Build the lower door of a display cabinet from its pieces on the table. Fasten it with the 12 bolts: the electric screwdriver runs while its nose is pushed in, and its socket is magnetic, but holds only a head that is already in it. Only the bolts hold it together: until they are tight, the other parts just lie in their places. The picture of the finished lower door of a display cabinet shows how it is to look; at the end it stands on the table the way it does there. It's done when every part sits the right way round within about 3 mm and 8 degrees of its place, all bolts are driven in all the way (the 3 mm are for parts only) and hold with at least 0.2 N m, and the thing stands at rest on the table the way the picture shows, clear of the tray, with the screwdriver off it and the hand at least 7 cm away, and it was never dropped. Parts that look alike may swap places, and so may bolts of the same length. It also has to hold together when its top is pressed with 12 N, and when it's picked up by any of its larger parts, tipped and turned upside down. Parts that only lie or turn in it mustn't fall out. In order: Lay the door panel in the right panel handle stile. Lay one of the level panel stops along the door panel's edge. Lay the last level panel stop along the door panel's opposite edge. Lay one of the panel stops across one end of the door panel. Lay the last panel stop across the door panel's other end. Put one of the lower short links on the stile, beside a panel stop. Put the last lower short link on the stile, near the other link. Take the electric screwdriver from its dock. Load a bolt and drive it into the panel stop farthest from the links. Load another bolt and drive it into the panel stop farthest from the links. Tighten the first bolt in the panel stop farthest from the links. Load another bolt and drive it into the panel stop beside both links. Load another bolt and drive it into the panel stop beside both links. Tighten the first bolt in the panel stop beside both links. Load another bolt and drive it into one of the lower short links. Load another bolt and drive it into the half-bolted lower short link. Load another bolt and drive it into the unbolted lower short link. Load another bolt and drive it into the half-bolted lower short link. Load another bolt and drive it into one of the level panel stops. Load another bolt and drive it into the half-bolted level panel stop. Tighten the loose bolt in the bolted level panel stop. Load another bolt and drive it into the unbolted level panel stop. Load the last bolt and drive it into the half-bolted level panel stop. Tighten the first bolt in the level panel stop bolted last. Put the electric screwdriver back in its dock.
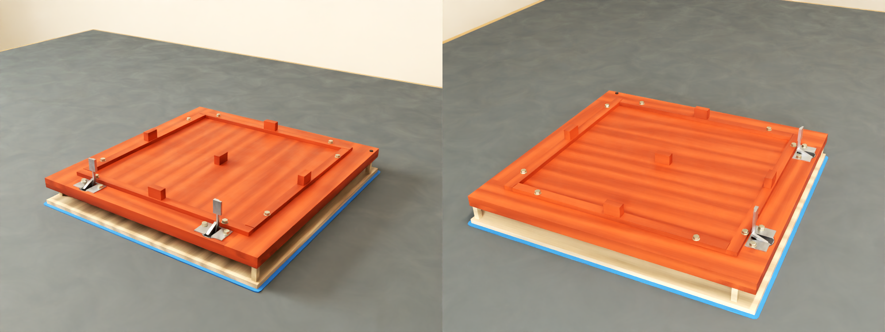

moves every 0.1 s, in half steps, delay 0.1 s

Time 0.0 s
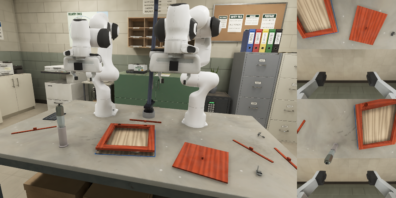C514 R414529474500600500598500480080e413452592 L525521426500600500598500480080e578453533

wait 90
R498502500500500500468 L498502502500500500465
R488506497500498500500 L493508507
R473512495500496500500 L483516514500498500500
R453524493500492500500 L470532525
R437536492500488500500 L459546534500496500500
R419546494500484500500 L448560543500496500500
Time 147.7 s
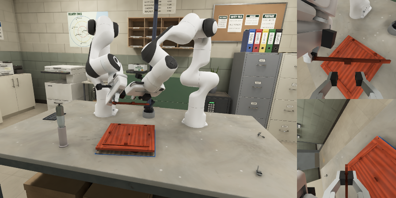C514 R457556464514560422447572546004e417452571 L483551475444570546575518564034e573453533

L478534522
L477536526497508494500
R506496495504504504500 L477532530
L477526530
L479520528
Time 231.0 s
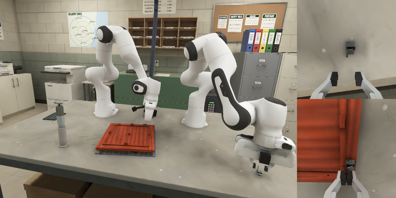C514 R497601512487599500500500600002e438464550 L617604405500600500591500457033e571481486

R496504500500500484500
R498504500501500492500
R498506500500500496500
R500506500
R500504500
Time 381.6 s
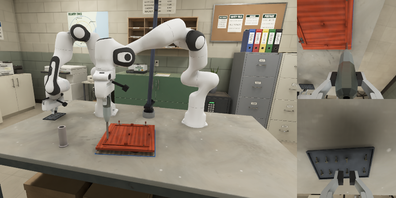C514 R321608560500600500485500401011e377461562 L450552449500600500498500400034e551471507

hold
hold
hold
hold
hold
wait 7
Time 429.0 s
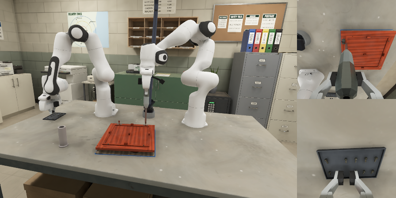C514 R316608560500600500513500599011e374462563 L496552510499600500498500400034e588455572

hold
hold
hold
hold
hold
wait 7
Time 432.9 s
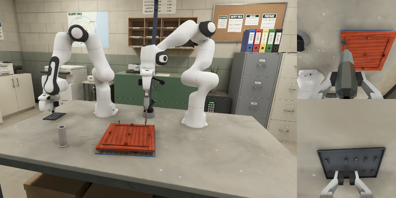C514 R316608560500600500513500599011e374462563 L497554510499600500498500400034e587455572

L500510504
L500508502
L500506500
L500506500
L500504500
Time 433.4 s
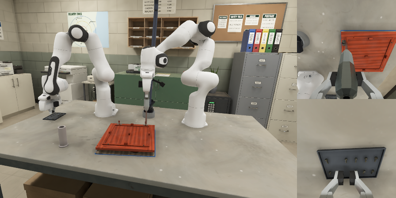C514 R316608560500600500513500599011e374462563 L497556511499600500498500400034e587454571

hold
L500498500
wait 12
L500502500
L500506500
L500508500
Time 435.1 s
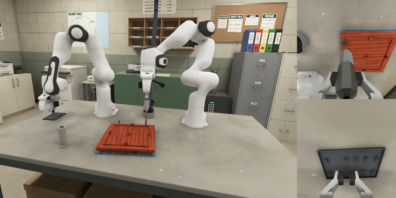C514 R316608560500600500513500599011e374462563 L497558511499600500498500400034e586454571

L500508500
L500510500
hold
L500508500
hold
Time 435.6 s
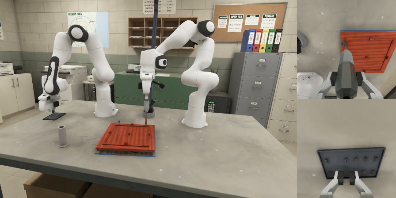C514 R316608560500600500513500599011e374462563 L497559510500600500498500400034e585454570

hold
hold
hold
hold
hold
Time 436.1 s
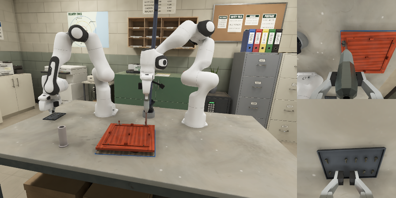C514 R316608560500600500513500599011e374462563 L497559510500600500498500400034e585454569

hold
hold
L502504500
hold
hold
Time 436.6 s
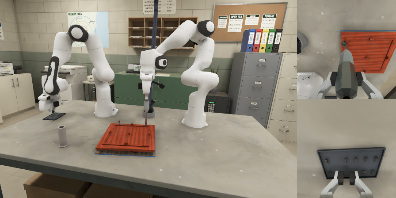C514 R316608560500600500513500599011e374462563 L497559510500600500498500400034e585454569

L500504502
hold
hold
hold
hold
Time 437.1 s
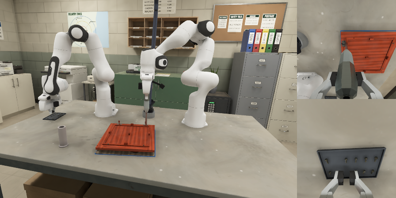C514 R316608560500600500513500599011e374462563 L497559511500600500498500400034e585454570

hold
hold
hold
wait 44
R500504500
R500510498500498500500
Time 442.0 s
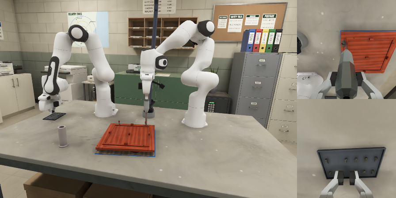C514 R316608560500600500513500599011e374462563 L497559511500600500498500400034e585454569

R500518498
R500526498
R500528502
R500524500
R498514500
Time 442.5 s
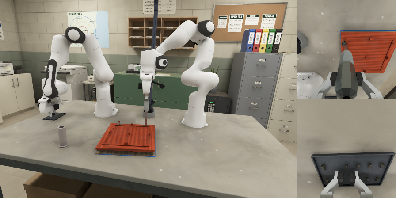C514 R316614560500600500512500599011e369465562 L497559511500600500498500400034e585454570

R500510500500498500500
hold
hold
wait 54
R500500500500500500489
L500500500
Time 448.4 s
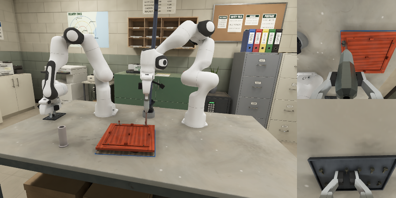C514 R316615560500600500512500599011e366467562 L497559511500600500498500400034e585454569

L500496500
R500496500 L502486500
R500492500 L500474500
R504480498500504498500 L498462500
R509470493500508496500 L498456498
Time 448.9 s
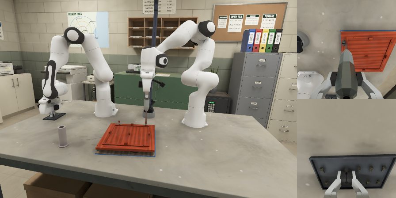C514 R316614560500600500512500599002e367466562 L497556511499600500498500400034e587454571

R521456484503518490500 L489448493
R536450474504530483500 L479444488
R553444463508540479500 L464438479
R566442455512548475500 L451434473
R573442450515552470500 L440432466
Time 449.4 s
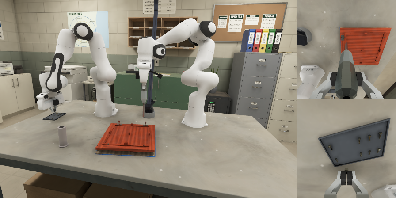C514 R325602553513599502537493593002e381458565 L491541507500600500498500400034e588455572

R573446448517552470500 L436434462
R575450444519552470500 L432438461
R577456442521552470500 L428440459
R581460442525550471500 L424444459
R583462442527548471500 L424448459
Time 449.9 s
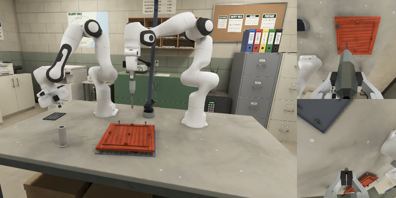C514 R345589539540592507571465561002e393453576 L474525497500600500498500400034e578452558

R580464440529548473500 L423452457
R580468438533546473500 L423454455
R582472438535544472500 L421456456
R582474440537542472500 L419458456
R582474440540542474500 L424464461
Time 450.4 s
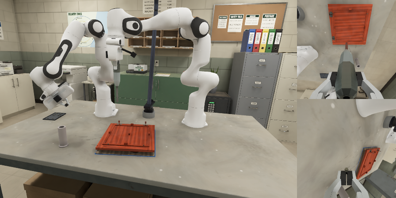C514 R366580524563577511576436512002e395453574 L453513485500600500498500400034e565455535

R584476437542540474500 L434470462
R584476437544536474500 L449478473
R584478439546534473500 L466486481
R584478439548532475500 L481494492
R586480439550530475500 L494496497
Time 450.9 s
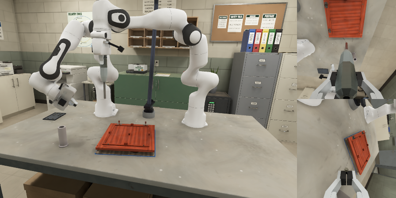C514 R389574508582556514556428460002e396454564 L439507478500600500498500400034e552464520

R586482439552526475500
R586484439554524477500
R586484439554522477500
R587484441554520477500
R587484443556516476500
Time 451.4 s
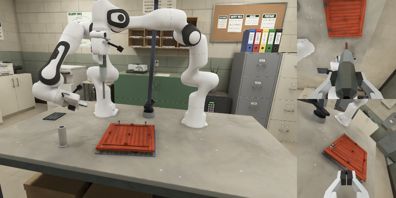C514 R411569493594531516530451418002e397459551 L439507478500600500498500400034e551464519

R587484445558514476500
R585482449554510479500
R580478456546508479500
R569478467537506484500
R552480477525504489500
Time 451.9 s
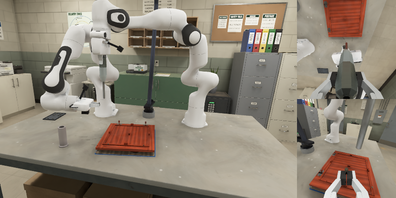C514 R433564480599505516516492402002e399464540 L439507478500600500498500400034e551464520

R535484486513502493500
R520488494
R508492499
hold
hold
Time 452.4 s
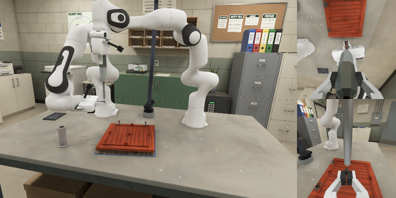C514 R440560478599500515515500401002e401465539 L439507478500600500498500400034e551464520

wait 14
R500498500500500500509
R502492500
R502486498
R502486498500500500509
R500490500
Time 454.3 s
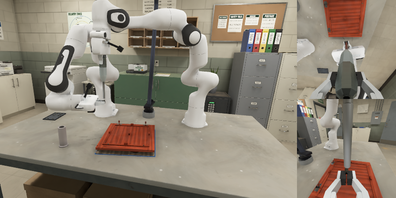C514 R440559478599500515515500401002e401464540 L439507478500600500498500400034e551464520

R500492500
R500494500
R500496500500500500509
R500494500
hold
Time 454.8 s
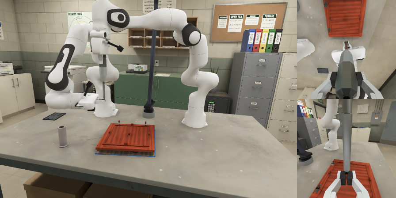C514 R440557478599500515515500401003e402463542 L439507478499600500498500400034e551464520

hold
hold
R500496500
hold
hold
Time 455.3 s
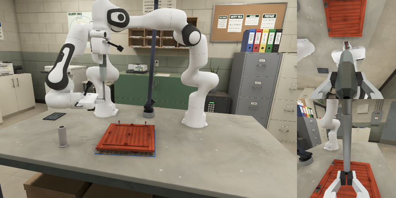C514 R440557478599500515515500401003e402463542 L439506478500600500498500400034e551464520

hold
hold
hold
hold
hold
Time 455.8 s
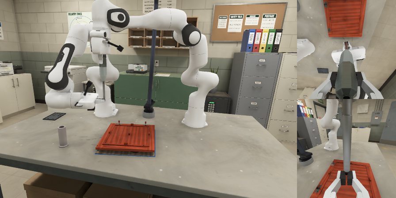C514 R440557478599500515515500401003e402463542 L439506478500600500498500400034e551464519

hold
hold
hold
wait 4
L500502500500516500500
L500502500500544500500
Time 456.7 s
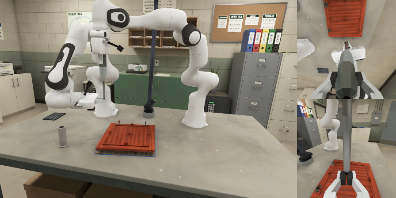C514 R440556478599500515515500401003e402463542 L439506478500600500497500400034e551464519

L500502500500566500500
L500502500500576500500
L500502500500536500500
L500502500500466500500
L500500500500414500500
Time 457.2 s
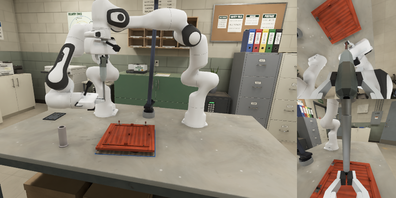C514 R440556478599500515515500401003e402463542 L439506478500600500457500410034e551465518

L500500502500394500500
L500502500500398500500
L500502500500410500500
L500500500500456500500
L500500500500522500500e503502492
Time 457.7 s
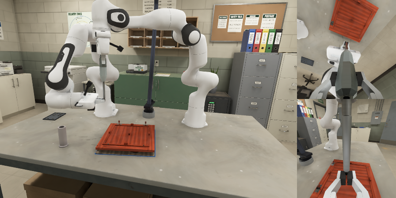C514 R440557478599500515515500401003e402463542 L439507478500600500541500409034e551464521

L500502500500562500500
L500502500500568500500
R500500500 L498498500500548502500
L498498498500522502500
hold
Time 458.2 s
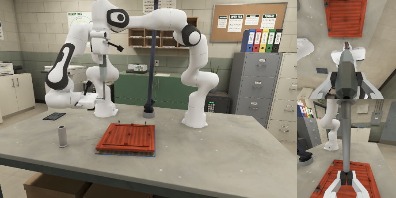C514 R440556478599500515515500401002e402463542 L439507478500600500498500400034e551465519

L498498502
hold
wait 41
R500500500500500500514
R500500500500500500508
hold
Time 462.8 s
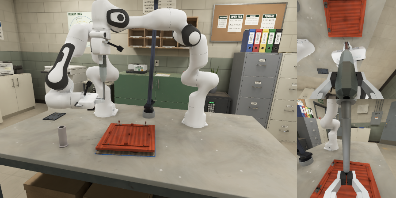C514 R440556478599500515515500401002e402463542 L439507478500600500498500400034e551465519

hold
hold
R494502499
R484504498498500500500
R466510499492500503500 L502496500
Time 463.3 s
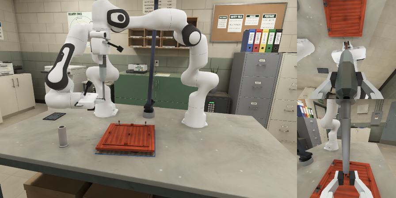C514 R440556478599500515515500401010e401463542 L439507478499600500498500400034e551464519

R450514501484498506500 L502494502
R432522503471498511500 L503494512
R416526508459496514500 L508500523
R405528515449494517500 L514512541
R401530520444490522500 L519528554
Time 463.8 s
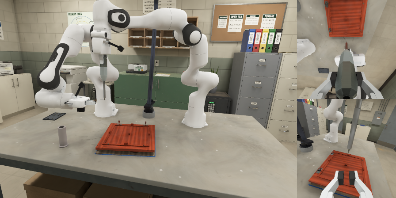C514 R425561478598510516517480403010e398464541 L440507480499600500498500400034e553463521

R400530526442488522500 L525548566
R403532532442484522500 L527564568
R403534538442480524500 L525576566
R406532542444478524500 L522580560
R406532546446476523500 L519584554
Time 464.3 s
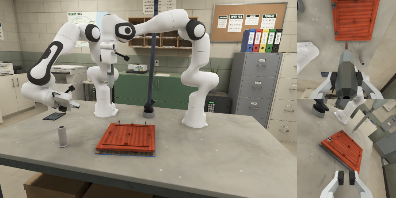C514 R399569486592536515535439429010e393462546 L446521497499600500498500400034e561457532

R408534549448472523500 L517588551
R409532553448470525500 L517586545
R413532557450468525500 L514578535
R415532559452466525500 L510562523
R418534560456462524500 L507548513
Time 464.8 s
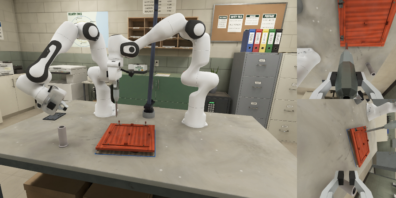C514 R374578499579561512562425477010e390459553 L450544509499600499498499400034e561456535

R418534562458460524500 L503528506
R422532566458458526500 L500514502
R425532570460456526500
R425534572464454526500
R427534574467454527500
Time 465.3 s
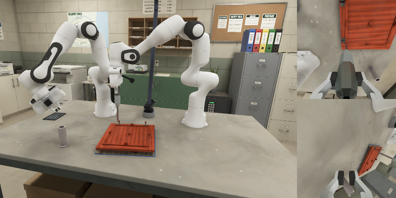C514 R352586516559580509575441532010e389457560 L451552511499600500498500400034e560456534

R429534575469452527500
R432534579473450529500
R434536581475448529500
R438534583477448528500
R442536586481446528500
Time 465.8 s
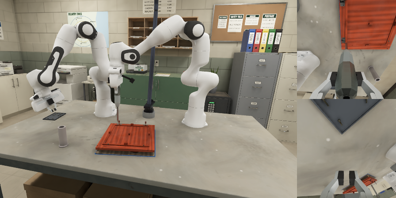C514 R333595536535594505559474576010e386457565 L451552511499600500498500400034e560456534

R446536588485446530500
R452538585487446529500
R460536578491452527500e465516489
R469532569494460523500
R477522551496472519500
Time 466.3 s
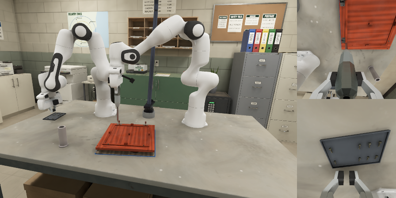C514 R320605558509600501518497598010e378459565 L451552511499600500498500400034e560456534

R487514531499484512500
R495508515501492506500
hold
hold
hold
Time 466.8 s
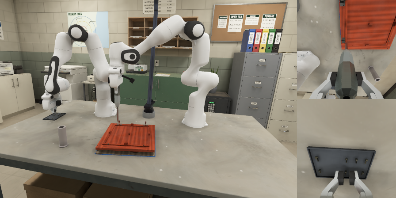C514 R316608566500600499502501600010e373462566 L451552511499600500498500400034e560456534

hold
hold
hold
hold
hold
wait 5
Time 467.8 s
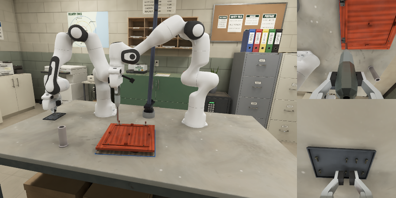C514 R316608566500600500503500600010e373462566 L451552511499600500498500400034e560456534

hold
hold
hold
hold
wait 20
L500500500
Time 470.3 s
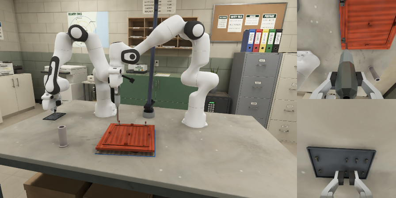C514 R316608566500600500503500600010e373462566 L451552511499600500498500400034e560456534

L502502500
L504506502
L504510502
L502512502
L500512502
